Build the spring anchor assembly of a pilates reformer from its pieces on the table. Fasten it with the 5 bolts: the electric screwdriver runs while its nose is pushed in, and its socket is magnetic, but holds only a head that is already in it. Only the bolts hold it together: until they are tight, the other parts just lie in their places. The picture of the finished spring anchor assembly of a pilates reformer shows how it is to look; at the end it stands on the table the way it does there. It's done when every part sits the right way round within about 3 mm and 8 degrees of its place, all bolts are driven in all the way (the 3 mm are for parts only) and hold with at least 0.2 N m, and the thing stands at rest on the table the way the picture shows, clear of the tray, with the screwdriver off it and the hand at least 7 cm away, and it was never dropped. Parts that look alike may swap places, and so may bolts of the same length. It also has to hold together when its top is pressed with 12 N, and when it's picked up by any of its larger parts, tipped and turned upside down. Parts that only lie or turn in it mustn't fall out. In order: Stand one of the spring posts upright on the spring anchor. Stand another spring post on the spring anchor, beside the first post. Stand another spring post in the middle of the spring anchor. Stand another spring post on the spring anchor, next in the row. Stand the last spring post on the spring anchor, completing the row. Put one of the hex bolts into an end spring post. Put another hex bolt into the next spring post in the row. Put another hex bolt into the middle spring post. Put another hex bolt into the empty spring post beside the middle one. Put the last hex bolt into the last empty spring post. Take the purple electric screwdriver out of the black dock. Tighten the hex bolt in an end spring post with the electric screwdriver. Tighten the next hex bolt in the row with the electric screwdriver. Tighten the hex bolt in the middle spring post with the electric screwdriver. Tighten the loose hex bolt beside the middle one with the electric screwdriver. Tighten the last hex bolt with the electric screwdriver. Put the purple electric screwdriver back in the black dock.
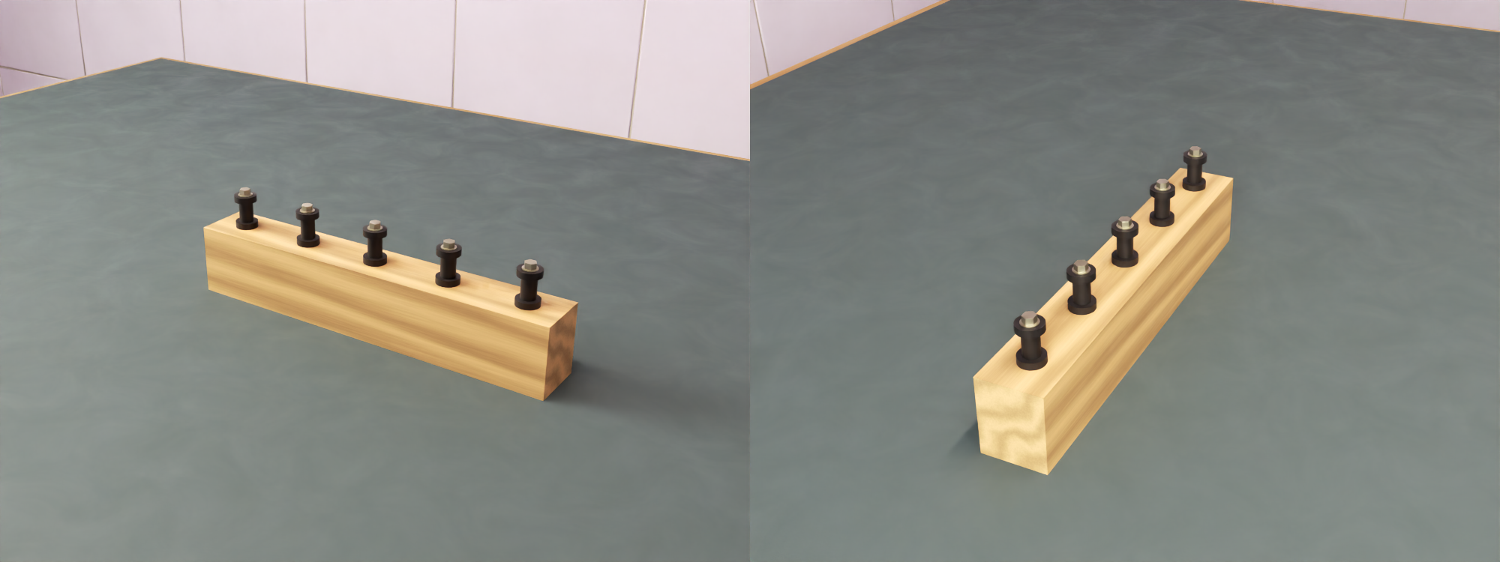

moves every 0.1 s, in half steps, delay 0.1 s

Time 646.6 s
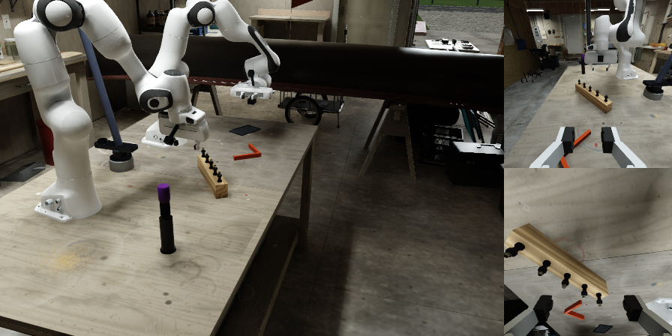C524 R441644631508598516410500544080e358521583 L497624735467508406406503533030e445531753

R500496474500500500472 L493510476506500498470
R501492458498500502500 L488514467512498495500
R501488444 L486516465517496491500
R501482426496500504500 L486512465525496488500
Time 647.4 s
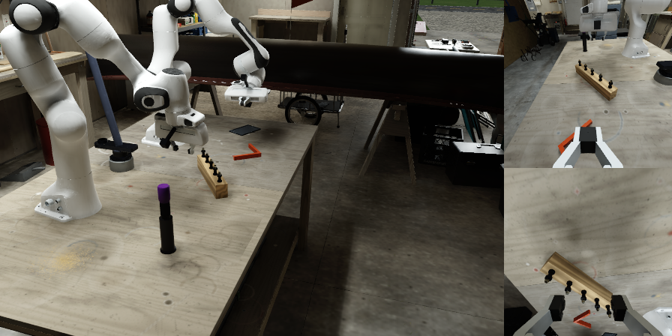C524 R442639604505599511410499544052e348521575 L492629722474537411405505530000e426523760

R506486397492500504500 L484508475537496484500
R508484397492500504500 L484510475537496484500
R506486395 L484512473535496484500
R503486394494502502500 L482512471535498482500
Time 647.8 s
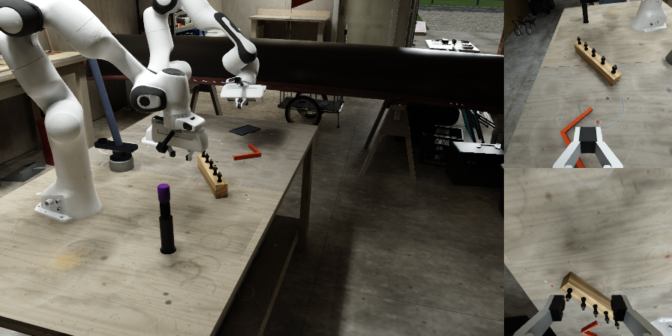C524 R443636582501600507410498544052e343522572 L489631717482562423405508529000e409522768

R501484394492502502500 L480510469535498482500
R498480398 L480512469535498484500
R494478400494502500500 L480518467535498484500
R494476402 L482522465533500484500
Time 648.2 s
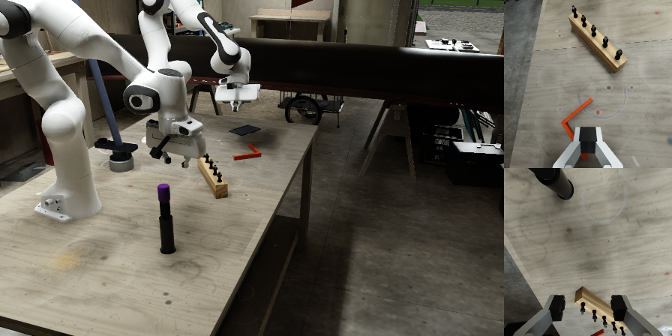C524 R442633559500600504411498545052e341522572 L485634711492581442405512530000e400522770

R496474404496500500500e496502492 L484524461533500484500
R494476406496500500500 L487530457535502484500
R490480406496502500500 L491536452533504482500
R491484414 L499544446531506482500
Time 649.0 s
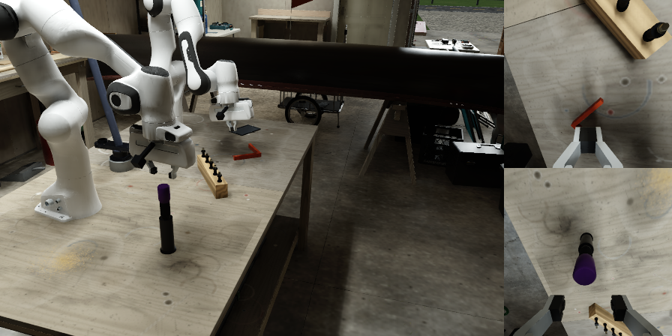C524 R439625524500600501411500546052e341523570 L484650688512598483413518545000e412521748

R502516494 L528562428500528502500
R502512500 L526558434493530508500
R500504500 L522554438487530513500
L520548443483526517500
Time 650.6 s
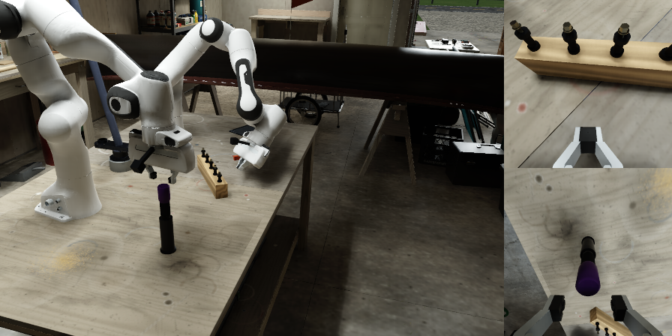C524 R439628523500600500411500546052e344522569 L489674644439571465457507590000e470556736

L477488481490518533500
L477486483492518533500
L477484485494518532500
L475484488494518532500
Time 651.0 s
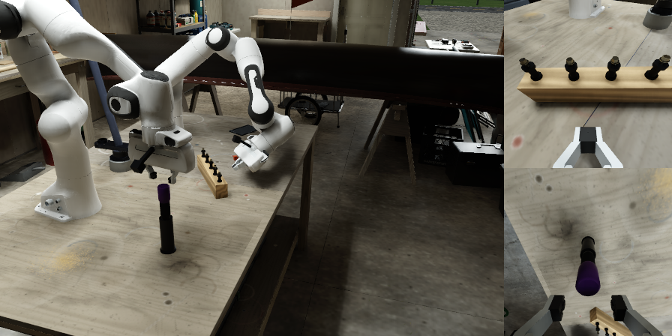C524 R439628523500600500411500546052e344522569 L484670640420553471468504595000e476565735

L473486492494518532500
L469484492496518532500e519558491
L463484492496516532500
L460488495498512526500
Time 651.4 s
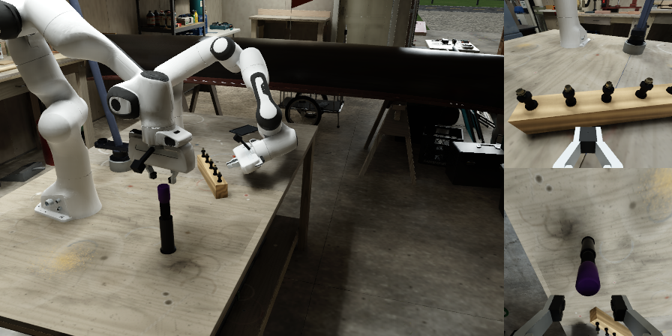C524 R439628523500600500411500546052e344522569 L478667638407531482481501598000e480577732

L458494497499510520500
L466504498499506512500
L476514499
L484514499
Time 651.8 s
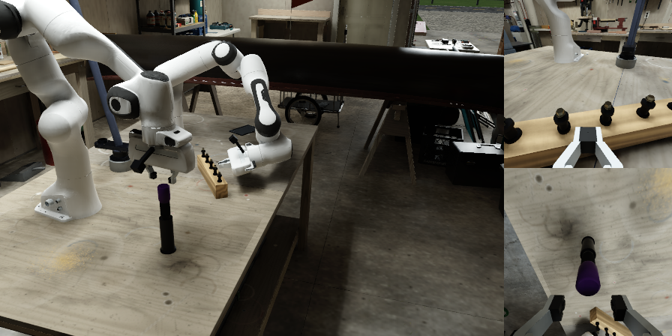C524 R439628523500600500411500546052e344522569 L470666637403520487487500599000e481582730

L488512499
hold
L498502498
hold
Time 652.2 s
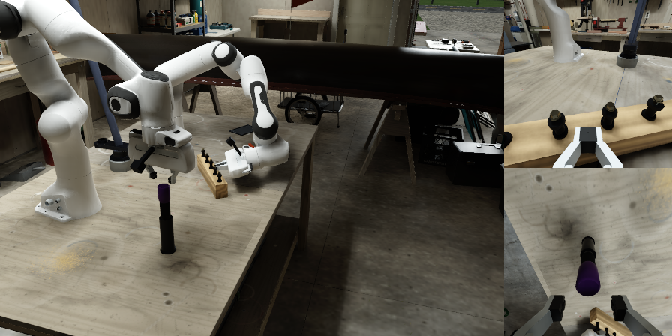C524 R439628523500600500411500546052e344522569 L468668637403519487487500599000e481583729

hold
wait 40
R500504500
R502514502 L500502500
R502524502
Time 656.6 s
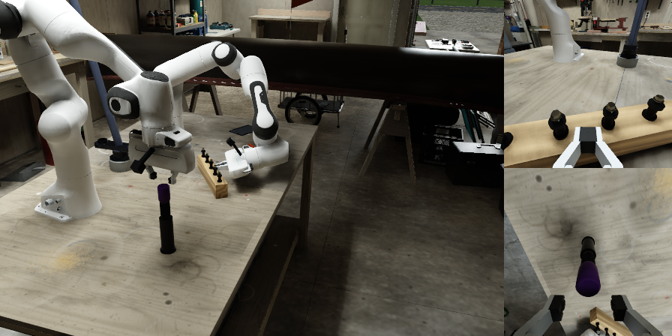C524 R439628523500600500411500546052e344522569 L468668637403520487487500599000e481583729

R500530500 L502502500
R500530500 L502502500
R502530500 L500504500
R502526500 L500504500
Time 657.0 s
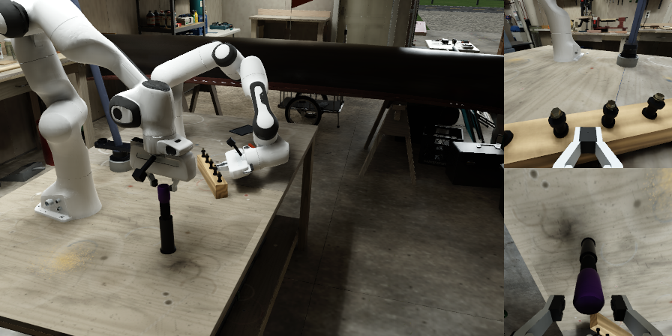C524 R439635523500600500411500546052e349522569 L468669637403520487487500599000e481584729

R500520502 L500504500
R500512502
R500506500 L500504500
hold
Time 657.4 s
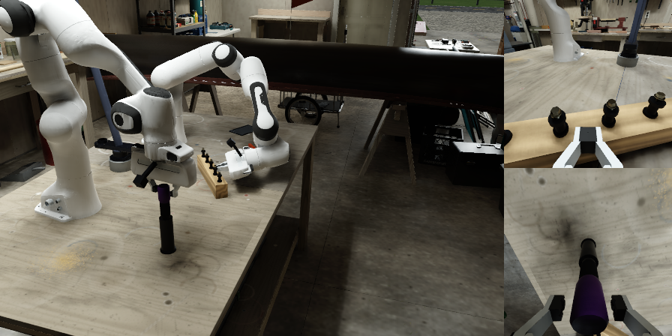C524 R440639523500600500411500546052e353522570 L468669637403519487487500599000e481584729

hold
R500500500500500500460
R500500500500500500460
R500500500500500500460
R500500500500500500460
R500500500500500500490
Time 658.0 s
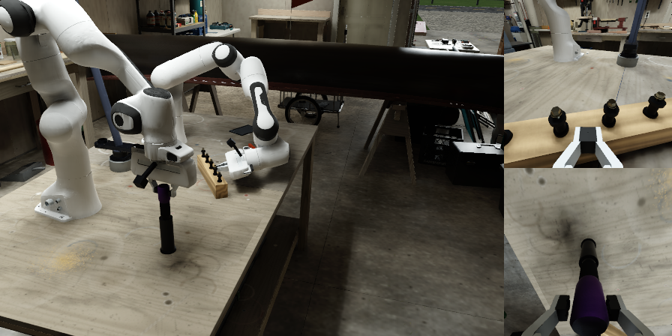C524 R439639523500600500411500546034e353522570 L468669637403519487487500599000e481584729

R500500500500500500490
R500500500500500500490
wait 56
R500496500
R500484500
R500466500
R502444500 L500504500
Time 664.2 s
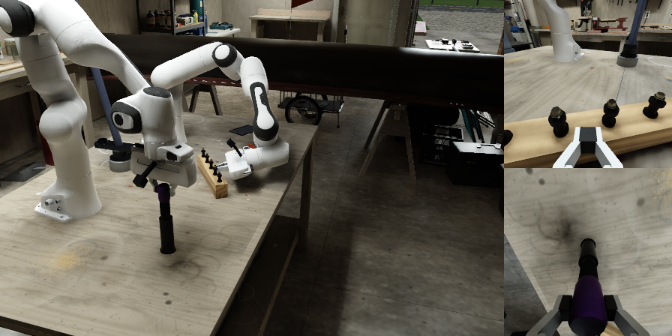C524 R439638523500600500411500546034e352522570 L468669637403519487487500599000e481584729

R502430502
R502420500
R502420498e450508497
R500430498
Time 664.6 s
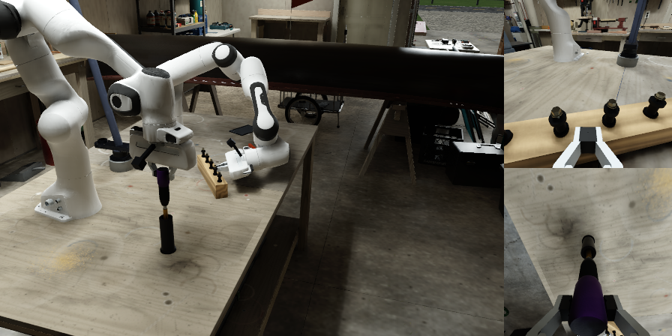C524 R440624523500600500411500546034e341523570 L468669636403519487487500599000e481584729

R500444500
R502456500
R502466502
R500474508
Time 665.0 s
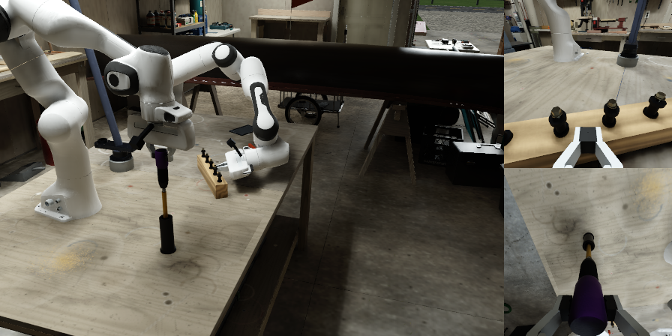C524 R440611523500600500411500546034e335524570 L468669636403519487487500599000e481584729

R503480524
R509486544498502500500
R514492563498506502500
R517494581498510502500
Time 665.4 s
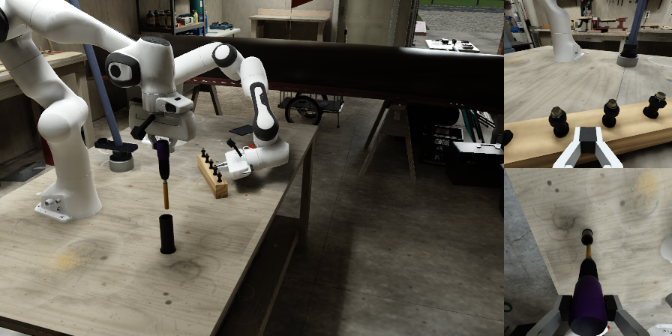C524 R441607528500600500412500547034e332524570 L468669636403519487487500599000e481584729

R520498591498512502500
R522500595498514502500
R520502599498516504500
R518502601498516504500
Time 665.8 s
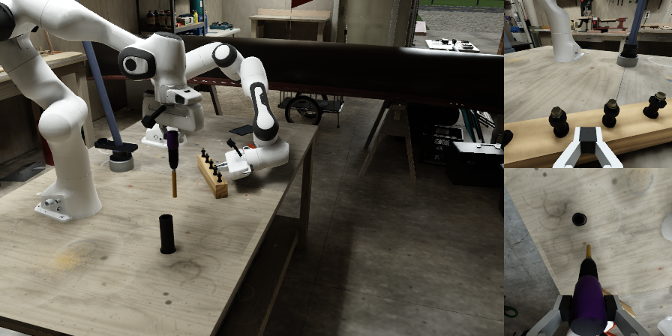C524 R445606547499600498416500555034e332524573 L468669636403519487487500599000e481584729

R516504603498514502500
R519506605498514502500
R517504607500516502500
R511504608500516502500
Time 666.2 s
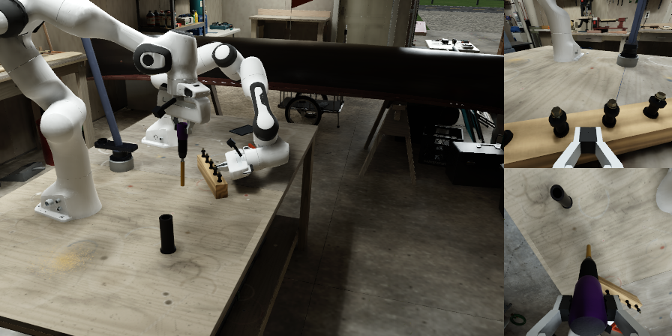C524 R449607570496600496424500565034e335523575 L468669636403519487487500599000e481584729

R507502606500516500500
R503504608500516500500
R501502608502516500500e520496507
R502502604502516500500
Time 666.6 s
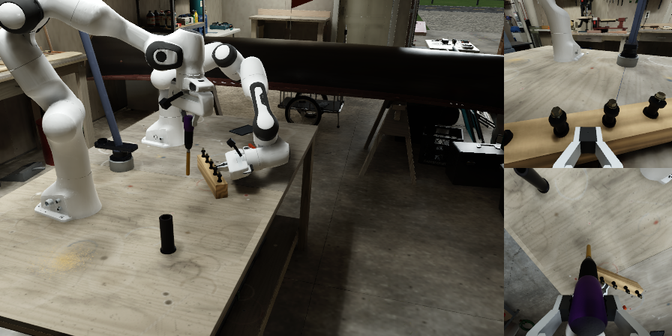C524 R450609594495600496433499574034e339522578 L468669636403519487487500599000e481584729

R504502600500516500500
R504502600500516498500
R502500602502516498500
R505500606502516498500
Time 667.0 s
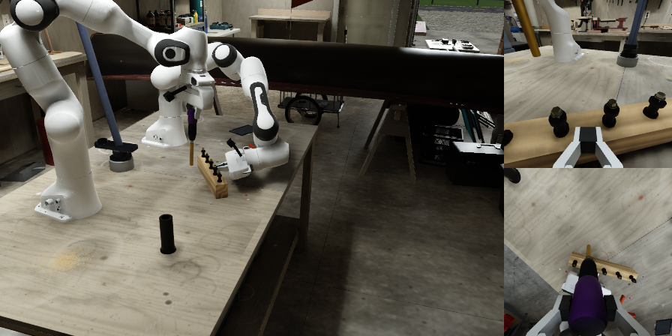C524 R451609616495600497444500583034e345521581 L468669636403519487487500599000e481584729

R505502608502516498500
R505504608502516496500
R504506604502518496500
R504506602502518496500
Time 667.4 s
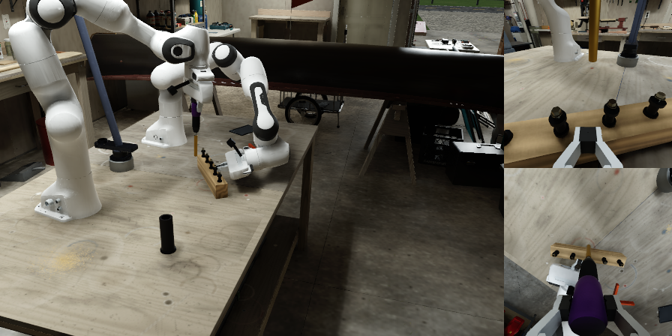C524 R451610639496600498455500589034e353521587 L468669636403519487487500599000e481584729

R506504600502516496500
R506502596502512496500
R505504588502510496500
R508508572
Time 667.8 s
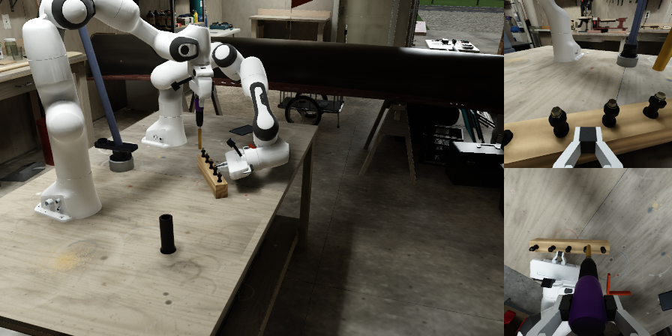C524 R452612661499600498467501594034e362522594 L468669636403519487487500599000e481584729

R509510552500502498500
R506512528
R503510510
R502506500502500500500
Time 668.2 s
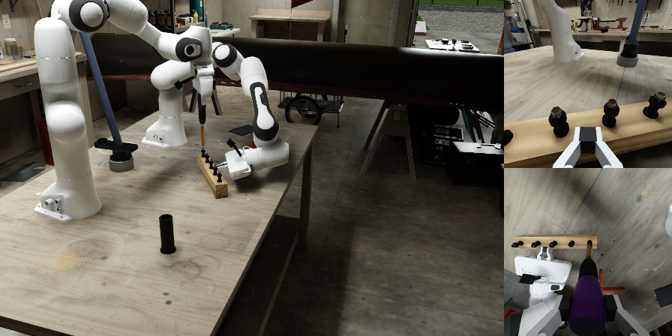C524 R453614673500600498469502595034e369524598 L468669636403519487487500599000e481584729

hold
R502498498
hold
hold
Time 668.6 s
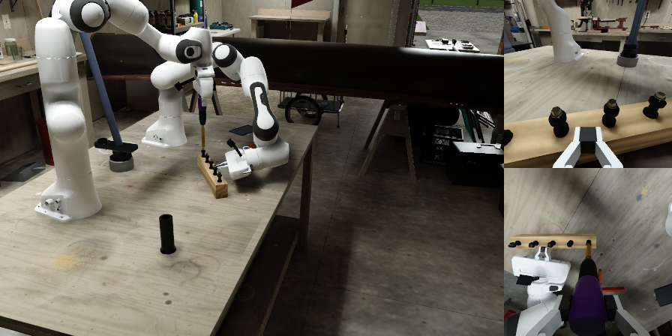C524 R453615674500600499469501595034e369524598 L468669636403519487487500599000e481584729

hold
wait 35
R498502500
R496506500
hold
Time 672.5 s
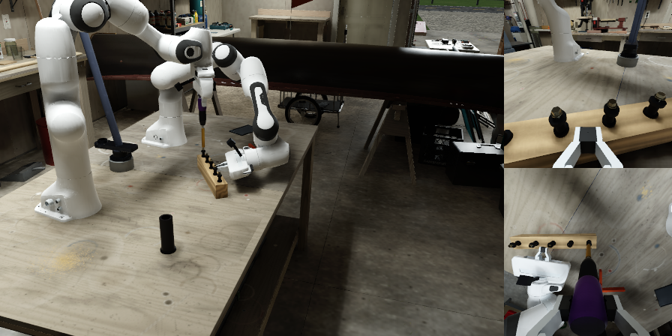C524 R453615673500600499469501595034e369524598 L468669636403519487487500599000e481584729

R500502500
hold
hold
R500498500
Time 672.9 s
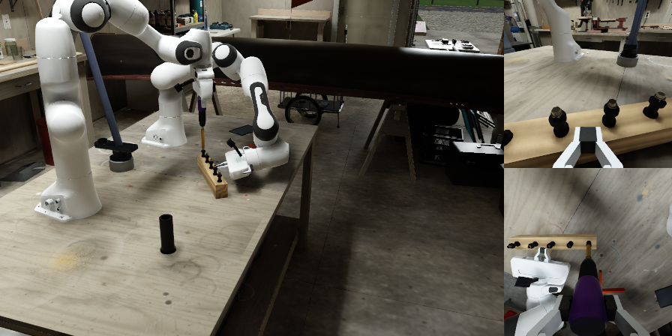C524 R453616674500600499469501595034e370524599 L468669636403519487487500599000e481584729

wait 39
R500500500
hold
hold
R500500500
hold
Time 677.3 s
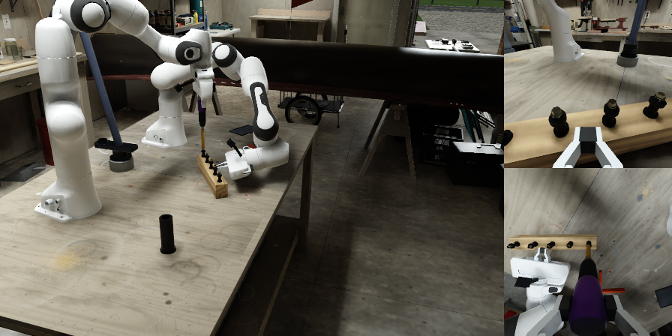C524 R453616674500600499469501595034e370524599 L468669636403519487487500599000e481584729

R500500500
R500502500
hold
R502502500
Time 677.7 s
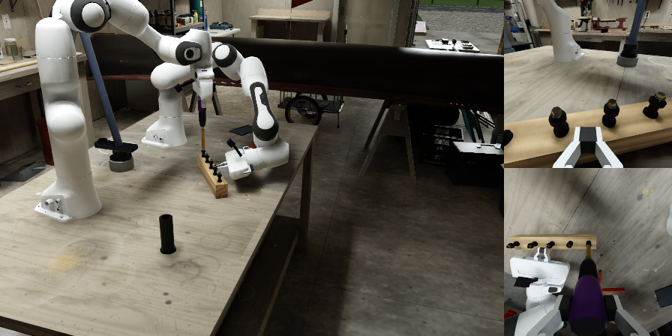C524 R453616674500600499469501595034e370524599 L468669636403519487487500599000e481584729

R504504502
hold
hold
hold
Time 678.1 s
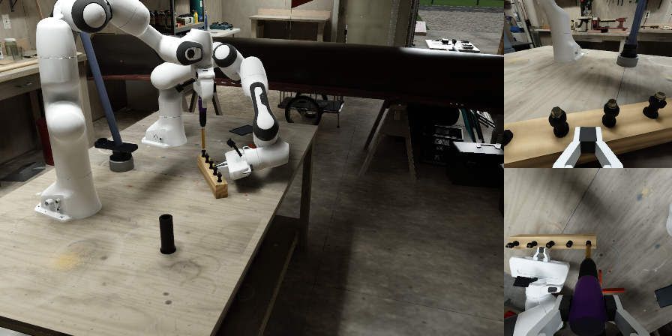C524 R453616674500600499469501595034e370524599 L468669636403519487487500599000e481584729

hold
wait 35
R500508498
R500510498
R498510498
